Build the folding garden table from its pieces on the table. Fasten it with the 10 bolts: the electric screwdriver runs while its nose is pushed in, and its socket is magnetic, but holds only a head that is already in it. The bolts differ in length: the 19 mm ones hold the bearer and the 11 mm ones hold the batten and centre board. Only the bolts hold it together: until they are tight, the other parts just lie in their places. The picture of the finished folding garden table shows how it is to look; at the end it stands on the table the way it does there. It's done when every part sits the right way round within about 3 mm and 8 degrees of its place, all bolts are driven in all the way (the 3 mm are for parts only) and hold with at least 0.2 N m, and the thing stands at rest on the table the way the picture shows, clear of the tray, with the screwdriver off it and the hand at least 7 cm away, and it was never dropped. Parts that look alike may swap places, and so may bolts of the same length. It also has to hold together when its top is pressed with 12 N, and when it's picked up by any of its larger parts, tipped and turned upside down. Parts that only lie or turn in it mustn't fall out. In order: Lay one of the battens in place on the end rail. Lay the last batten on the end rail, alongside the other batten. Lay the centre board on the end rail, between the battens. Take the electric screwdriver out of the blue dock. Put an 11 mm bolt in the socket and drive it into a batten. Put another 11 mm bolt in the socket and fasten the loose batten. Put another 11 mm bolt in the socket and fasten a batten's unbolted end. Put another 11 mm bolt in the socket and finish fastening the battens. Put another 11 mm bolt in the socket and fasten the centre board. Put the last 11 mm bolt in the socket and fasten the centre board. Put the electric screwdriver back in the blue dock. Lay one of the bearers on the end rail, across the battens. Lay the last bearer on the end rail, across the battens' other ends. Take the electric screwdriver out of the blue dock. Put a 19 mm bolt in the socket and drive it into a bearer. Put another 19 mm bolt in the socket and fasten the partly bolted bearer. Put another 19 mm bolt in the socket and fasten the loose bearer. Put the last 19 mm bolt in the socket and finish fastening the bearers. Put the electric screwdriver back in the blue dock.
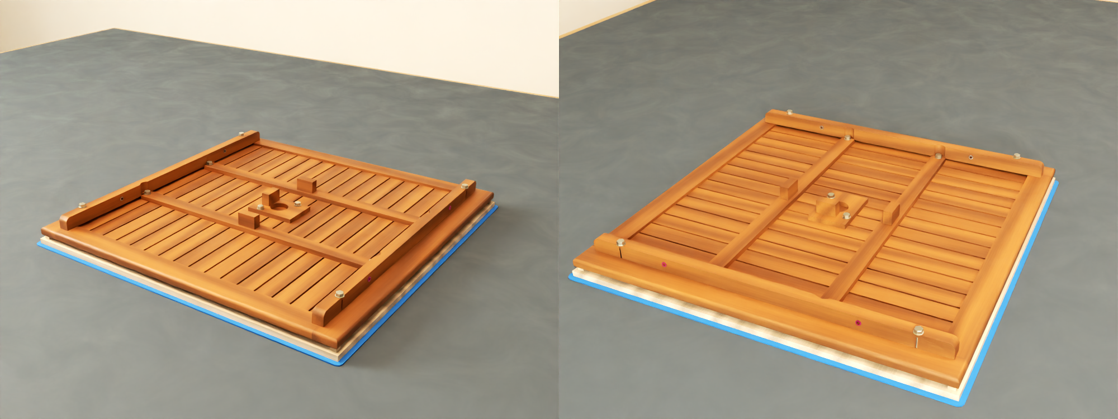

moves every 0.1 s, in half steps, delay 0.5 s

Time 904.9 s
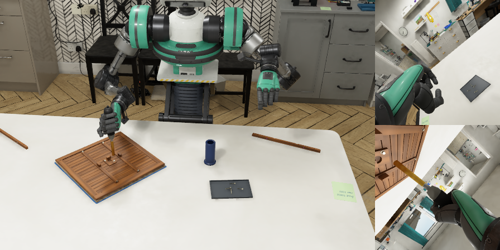C532 R414707574419506441559510420000t534565602i520538569m505535569r491531565l478530563e404718695 L562684569495596473518527594004t517467607i518439608m506457574r490460566l479461559e604696662

R600456500499476497500
R601460499498478499500
R601464499501480498500
R600470500501482498500
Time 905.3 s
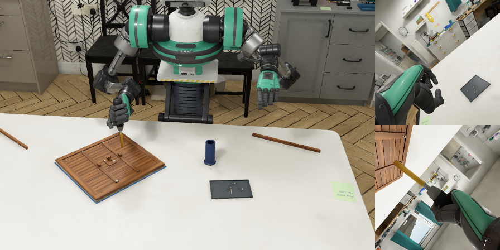C532 R426698574426506433567510427000t534565602i520538569m505535569r491531565l478530563e404717691 L562684569495596473518527594004t517467607i518439608m506457574r490460566l479461559e604696662

R602474501501482498500r499511490
R606480502500484500500t498504498
R608482503500486500500
R608488503501488498500
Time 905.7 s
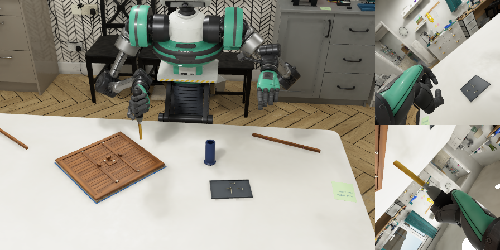C532 R446689574437506422578509438000t534565601i520538569m505535569r491531565l478530563e409717683 L562684569495596473518527594004t517467607i518439608m506457574r490460566l479461559e604696662

R607492500501490498500e559494460
R608496499501492498500t499501499e545478448
R608500499501492498500t500501500e537464438
R606504497
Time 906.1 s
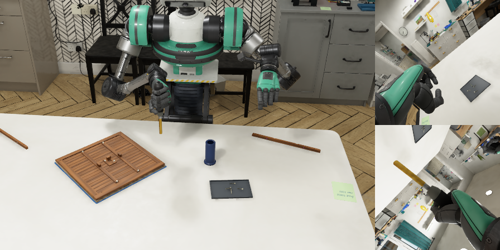C532 R467684573447506415585509448000t534565601i520538569m505535569r491531565l478530563e418718674 L562684569495596473518527594004t517467607i518439608m506457574r490460566l479461559e604696662

R603508500503496499500t499501500l500512484
R587516502502496501500m501507488
R563524502t499502499
R532528502501498498500t499502498
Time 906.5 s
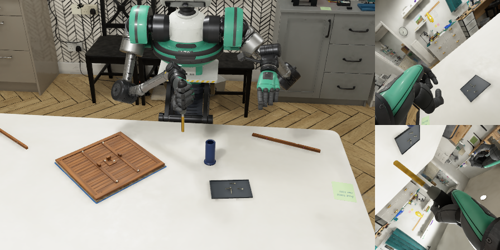C532 R489682573453506412588509453000t534565602i520538569m505535569r491531565l478530563e430716666 L562684569495596473518527594004t517467607i518439608m506457574r490460566l479461559e604696662

R511524502
R499516502t498503498r500511490
R499508502
hold
